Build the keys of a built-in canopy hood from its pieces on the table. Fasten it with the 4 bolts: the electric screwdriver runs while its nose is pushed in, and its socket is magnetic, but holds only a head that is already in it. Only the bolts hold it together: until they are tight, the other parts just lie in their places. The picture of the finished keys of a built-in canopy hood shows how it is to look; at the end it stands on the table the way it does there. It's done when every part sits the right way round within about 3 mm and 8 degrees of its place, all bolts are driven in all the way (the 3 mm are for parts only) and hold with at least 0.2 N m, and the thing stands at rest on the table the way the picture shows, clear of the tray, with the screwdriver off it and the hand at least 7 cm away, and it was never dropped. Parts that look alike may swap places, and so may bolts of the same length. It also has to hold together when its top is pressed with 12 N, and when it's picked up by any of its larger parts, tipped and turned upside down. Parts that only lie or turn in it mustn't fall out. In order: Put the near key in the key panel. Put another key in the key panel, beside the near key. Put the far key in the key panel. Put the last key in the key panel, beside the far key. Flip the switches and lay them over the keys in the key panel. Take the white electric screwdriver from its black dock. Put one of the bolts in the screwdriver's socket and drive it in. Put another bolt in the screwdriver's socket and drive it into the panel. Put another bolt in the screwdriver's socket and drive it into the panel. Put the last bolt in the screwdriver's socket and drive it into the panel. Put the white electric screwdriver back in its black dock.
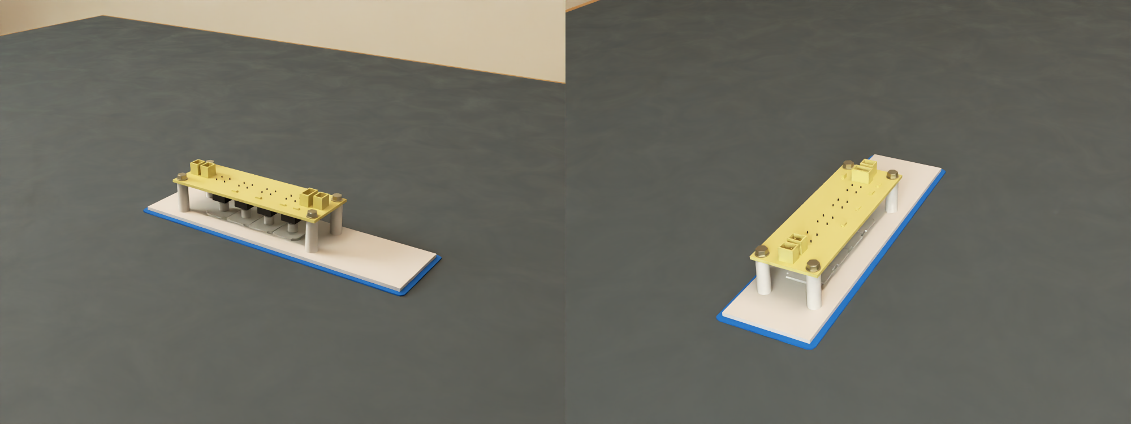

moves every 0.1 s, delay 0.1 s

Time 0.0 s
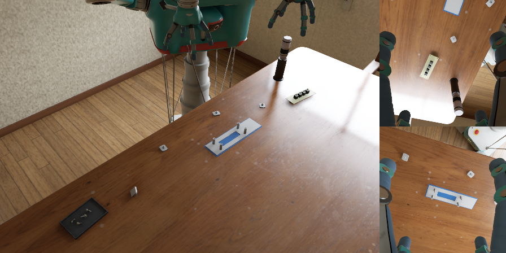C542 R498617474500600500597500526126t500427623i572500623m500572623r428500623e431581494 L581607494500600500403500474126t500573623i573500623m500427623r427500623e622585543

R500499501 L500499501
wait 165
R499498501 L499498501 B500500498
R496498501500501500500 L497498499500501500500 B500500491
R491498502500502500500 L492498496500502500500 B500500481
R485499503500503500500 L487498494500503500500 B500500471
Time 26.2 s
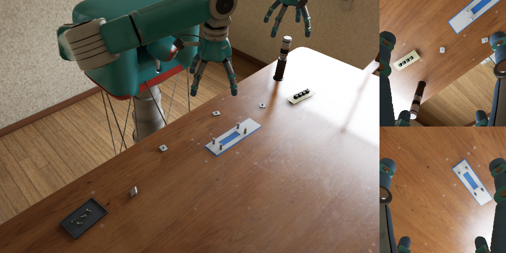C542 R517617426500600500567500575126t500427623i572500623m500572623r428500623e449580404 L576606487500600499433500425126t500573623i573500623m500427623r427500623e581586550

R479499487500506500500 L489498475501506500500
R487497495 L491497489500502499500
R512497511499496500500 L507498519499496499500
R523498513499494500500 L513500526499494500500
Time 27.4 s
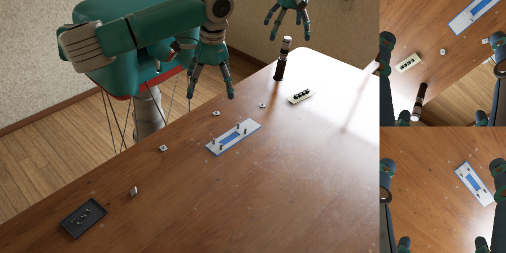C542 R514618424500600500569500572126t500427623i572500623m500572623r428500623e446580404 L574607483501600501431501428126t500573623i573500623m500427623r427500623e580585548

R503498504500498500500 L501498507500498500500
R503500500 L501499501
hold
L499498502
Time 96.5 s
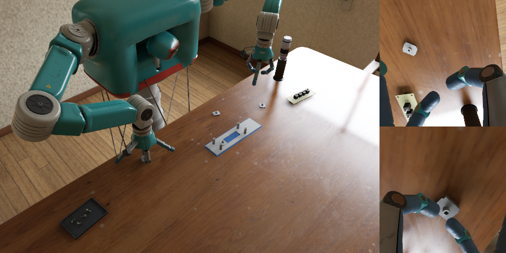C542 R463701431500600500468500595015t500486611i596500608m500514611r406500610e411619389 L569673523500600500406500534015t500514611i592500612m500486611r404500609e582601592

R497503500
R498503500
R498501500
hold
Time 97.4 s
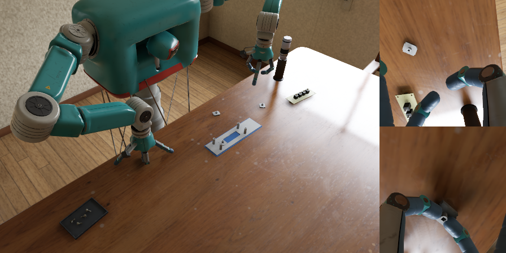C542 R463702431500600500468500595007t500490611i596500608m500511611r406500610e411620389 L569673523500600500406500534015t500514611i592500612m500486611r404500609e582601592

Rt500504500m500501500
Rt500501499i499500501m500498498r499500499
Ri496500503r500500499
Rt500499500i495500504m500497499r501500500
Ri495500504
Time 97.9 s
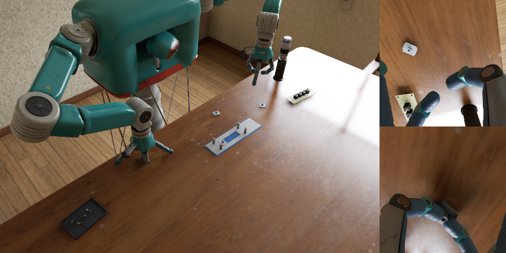C542 R463702430500600500468500595005t500492610i594500610m500510610r407500612e411620389 L569673523500600500406500534015t500514611i592500612m500486611r404500609e582601592

Rr499500499
Ri497500502
hold
Rr498500498
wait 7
R499499500 L501500498
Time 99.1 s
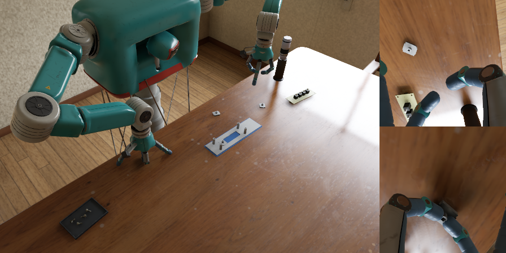C542 R463702431500600500468500595005t500491610i589500614m500510610r412500615e411620389 L569673523500600500406500534015t500514611i592500612m500486611r404500609e582601592

R499497500 L502503494500498500500
R500492500 L504509488500496500500
R502487501t500501499 L506515482500494500500
R506480503500499500500 L508521479500492500500
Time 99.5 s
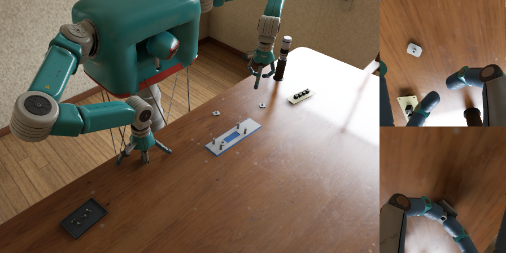C542 R463700430500600500468500595006t500491611i589500614m500510611r412500615e410619389 L570676519500600500405500530015t500514611i592500612m500486611r404500609e584602589

R511473505500498501500 L509526478500490500500
R519468507500496501500e520482500 L508529481500491500500
R527466509501494501500 L505528487499493499500
R533468511502494501500 L503523492499495499500
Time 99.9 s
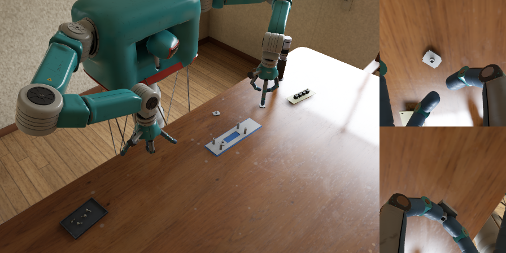C542 R469689433499600501464499593005t500491611i589500614m500510611r412500615e415614389 L574688511500600500401500517015t500514611i592500612m500486611r404500609e587610579

R537473514502493501500 L501518496500497500500
R542477514501493501500 L500509498
R545481515501493501500e545493511 L500504500
R546486516502493501500 Le501502500
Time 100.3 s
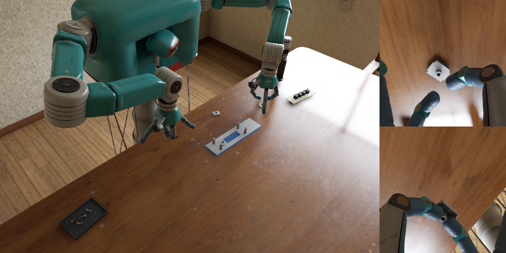C542 R486679439497600503455496589005t500491611i589500614m500510611r412500615e431609391 L575695509500600500401500513015t500514611i592500612m500486611r404500609e587615575

R547491516502493500500e544500516
R546497516502493501500
R547499515501493500500
R545507516501493500500 L499497500
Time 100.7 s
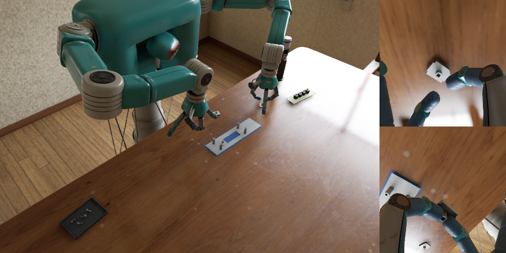C542 R506676446495600505446493584005t500491611i589500614m500510611r412500615e450609398 L575696509500600500401500513015t500514611i592500612m500486611r404500609e587616575

R544513516501493500500
R541519515502493500500
R537524513502494500500
R530528510501495499500
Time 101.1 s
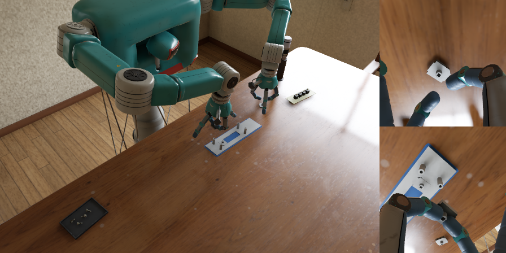C542 R525683453493599507437490577005t500491611i589500614m500510611r412500615e466615410 L575696509500600500401500513015t500514611i592500612m500486611r404500609e587616575

R524529508500496499500
R517525506
R510519504
R505512502
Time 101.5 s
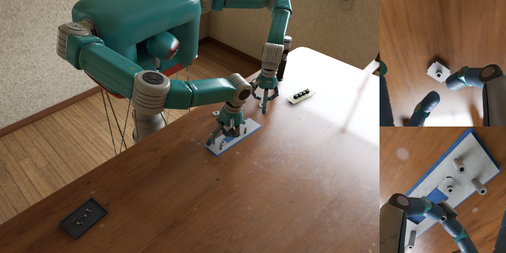C542 R534695456493599508434489574005t500491611i589500614m500510611r412500615e475623420 L575696509500600500401500513015t500514611i592500612m500486611r404500609e587616575

R501506501500500500500
R500501501
hold
hold
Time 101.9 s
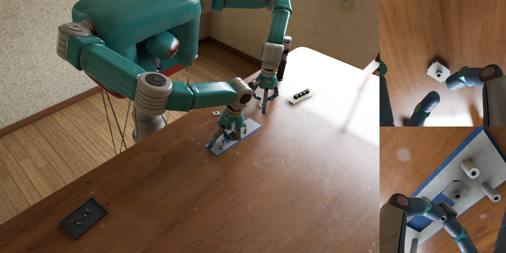C542 R535698456493599508434489574005t500491611i589500614m500510611r412500615e476626422 L575696509500600500401500513015t500514611i592500612m500486611r404500609e587616575

R499498500
hold
hold
hold
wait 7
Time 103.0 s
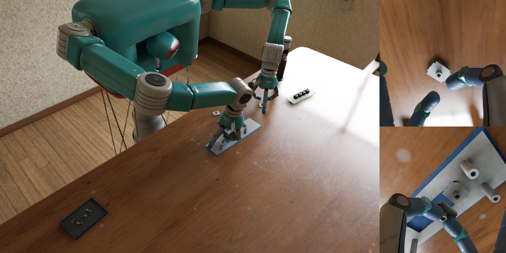C542 R535698456493599508434489574005t500491611i589500614m500510611r412500615e475626422 L575696509500600500401500513015t500514611i592500612m500486611r404500609e587616575

R500500500
R500502500501499499500
R500504500
R499503500
R499502501500499500500
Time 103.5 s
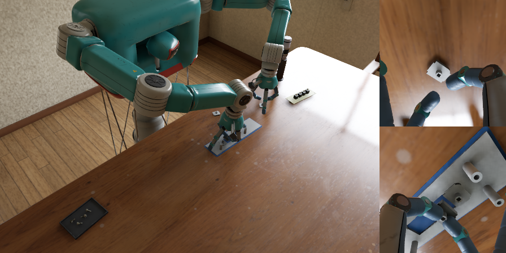C542 R535700456493599509433489574005t500491611i589500614m500510611r412500615e475627422 L575696509500600500401500513015t500514611i592500612m500486611r404500609e587616575

R499501501
R500501500
R500501500
hold
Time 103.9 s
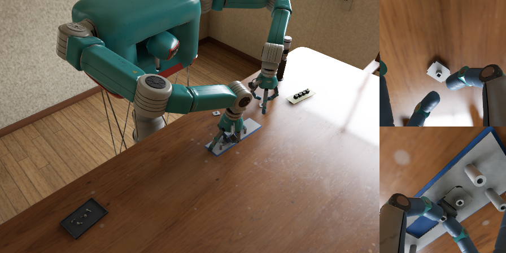C542 R535701456493599509433489573005t500491611i589500614m500510611r412500615e475628422 L575696509500600500401500513015t500514611i592500612m500486611r404500609e587616575

R500499500
R501499499
hold
R501499500498500498500
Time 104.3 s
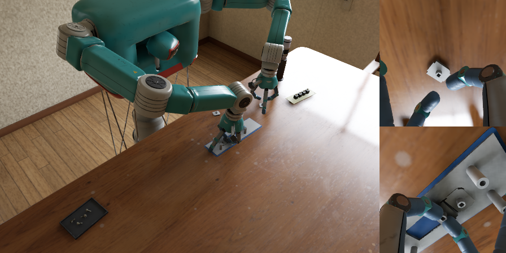C542 R535701456493599509433489573005t500491611i589500614m500510610r412500615e475628423 L575696509500600500401500513015t500514611i592500612m500486611r404500609e587616575

R500499500495500496500
R499499500494501495500t500501500
R498499500495501496500
R498499500497500498500
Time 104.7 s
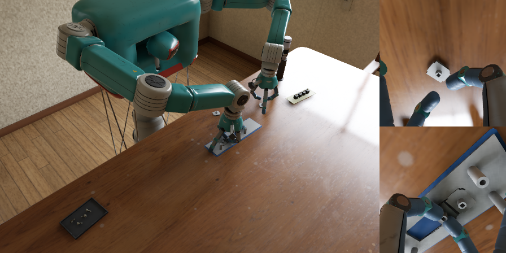C542 R535702456498600504432496574005t500491610i589500614m500510611r412500615e475627422 L575696509500600500401500513015t500514611i592500612m500486611r404500609e587616575

hold
R499500500m500497499
hold
hold
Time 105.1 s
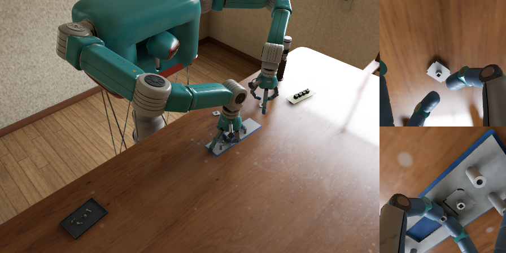C542 R535702456500600501432499574005t500491611i589500614m500510611r411500615e475626421 L575696509500600500401500513015t500514611i592500612m500486611r404500609e587616575

hold
hold
Rm500499499r498500499
Rt500501500m500499500r499500500
Rt500499500m500501500
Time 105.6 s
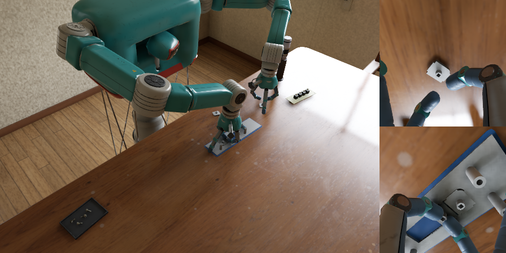C542 R535702456500600501432499574005t500492611i589500614m500510611r410500614e475626421 L575696509500600500401500513015t500514611i592500612m500486611r404500609e587616575

Rt500497500m500503500r501500501
Rt500495500m500504500
hold
R499499501
Rm500502501
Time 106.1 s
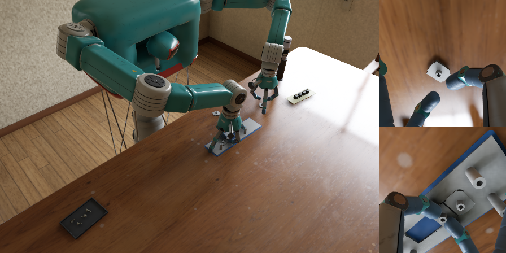C542 R535702455500600501432499574012t500488610i589500614m500513610r410500614e475626421 L575696509500600500401500513015t500514611i592500612m500486611r404500609e587616575

R499498501m500502501r502500501
R499496501t500499501m500502501
R499492500r502500502
R500484500m500499500
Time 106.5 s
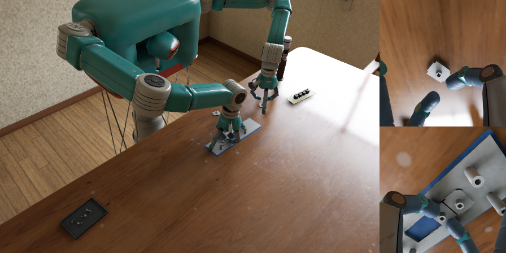C542 R535701456500600501432499574015t500486611i589500614m500515611r411500615e475626421 L575696509500600500401500513015t500514611i592500612m500486611r404500609e587616575

R500479501i503500498m500499500r499500499
R500480501i505500497r495500496
R500485500i505500496r493500495
R500491500i504500497r494500495
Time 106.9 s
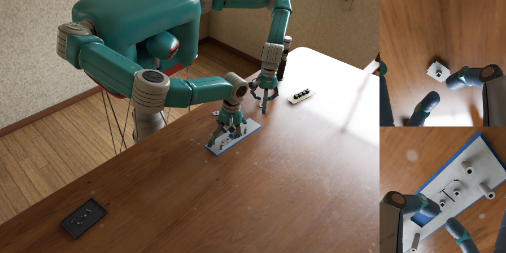C542 R535694455500600501432499574015t500486611i593500611m500514611r409500613e475622420 L575696509500600500401500513015t500514611i592500612m500486611r404500609e587616575

R499496501r496500497
Ri502500498r498500498
hold
hold
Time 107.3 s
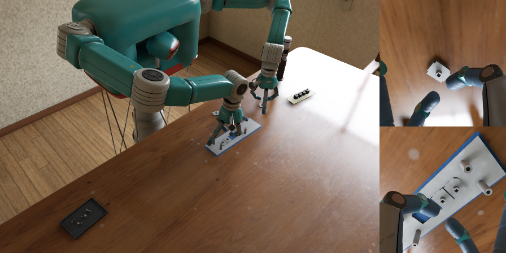C542 R535693456500600501432499574014t500486611i595500609m500514611r405500610e475621420 L575696509500600500401500513015t500514611i592500612m500486611r404500609e587616575

Ri503500497
Ri503500497
hold
Ri503500497
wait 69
R498496499 L499498501500498500500
R496491497 L499498501500494500500
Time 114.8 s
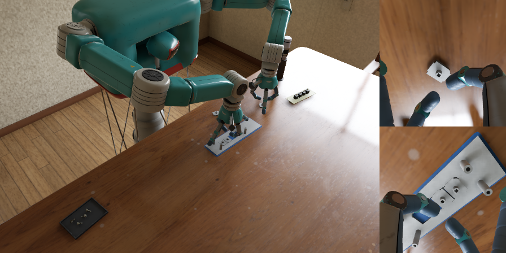C542 R535693456500600501432499574014t500486611i593500611m500514611r404500608e474621420 L575696509500600500401500513015t500514611i592500612m500486611r404500609e587616575

R491484493 L499496500500489500500
R485478487 L499495500500483500500
R480473481 L498495500500476500500
R474470476 L498494500500471500500
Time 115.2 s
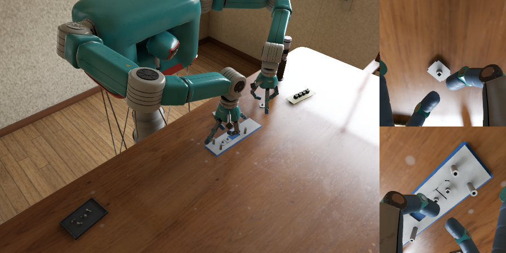C542 R531688452500600501432499574014t500486611i593500611m500514611r404500608e471617415 L574695509500600500400500498015t500514611i592500612m500486611r404500609e587616575

R469472471 L497494500500468499500
R466476468 L497494500500467499500e500497499
R465481466 L497494499500467500500
R463486465 L497494499499468500500
